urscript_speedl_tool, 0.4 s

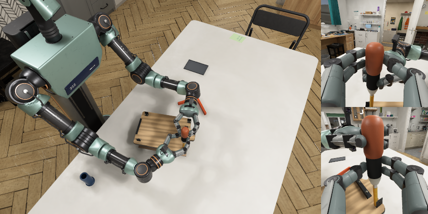R 60 883 417, 75 1 66, 66 -2 -75, 23, tips 0 -21 145, 12 19 146, -12 19 146. L 64 834 425, -23 -2 -97, -97 -1 23, 27, tips 0 22 145, 12 -22 146, -12 -22 146. Base. Camera 1088, -4 83 56, 100 5 0

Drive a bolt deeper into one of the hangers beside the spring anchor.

speedl(in_tool([0.004, 0.001, -0.002, 0.14, 0.00, 0.00]), a=5) # right
rq_move(197) # right
set_thumb([0.000, -0.074, 0.030]) # right
set_index([0.000, 0.064, 0.023]) # right
set_middle([0.000, 0.067, 0.026]) # right
speedl(in_tool([0.003, 0.000, 0.001, 0.15, 0.00, 0.00]), a=5) # left
rq_move(230) # left
set_thumb([0.000, 0.000, 0.000]) # left
set_index([0.000, 0.000, 0.000]) # left
set_middle([0.000, 0.000, 0.000]) # left
set_base([0.000, 0.000, 0.000])
